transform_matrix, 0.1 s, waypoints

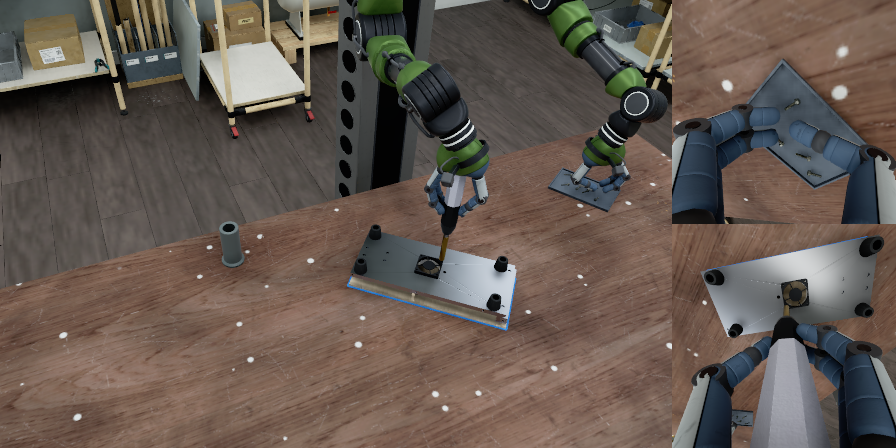R 524 -362 952, 1 0 -100, -86 -50 -1, 19, tips 0 -16 145, 12 20 146, -12 18 146. L 552 125 784, 12 17 -98, -57 -80 -21, 8, tips 0 13 129, 12 -12 131, -12 -12 131. Base. Camera 1071 -1044 1683, -59 44 -68, 59 81 2
right matrix: 0.502 -0.865 0.013 0.524 -0.865 -0.502 0.004 -0.362 0.003 -0.014 -1.000 0.952; gripper: 0.019; thumb: 0.000 -0.016 0.145; index: 0.012 0.020 0.146; middle: -0.012 0.018 0.146
left matrix: 0.814 -0.568 0.122 0.552 -0.581 -0.796 0.172 0.125 0.000 -0.211 -0.977 0.784; gripper: 0.008; thumb: 0.000 0.013 0.129; index: 0.012 -0.012 0.131; middle: -0.012 -0.012 0.131
base: 0.000 0.000 0.000

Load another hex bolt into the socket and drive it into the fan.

right matrix: 0.502 -0.865 0.013 0.524 -0.865 -0.502 0.005 -0.363 0.002 -0.014 -1.000 0.949; gripper: 0.004; thumb: 0.000 0.011 0.131; index: 0.012 -0.005 0.135; middle: -0.012 -0.005 0.136
left matrix: 0.814 -0.568 0.122 0.552 -0.581 -0.796 0.173 0.125 -0.001 -0.212 -0.977 0.774; gripper: 0.000; thumb: 0.000 0.007 0.126; index: 0.012 -0.007 0.128; middle: -0.012 -0.006 0.128
base: 0.000 -0.001 0.000
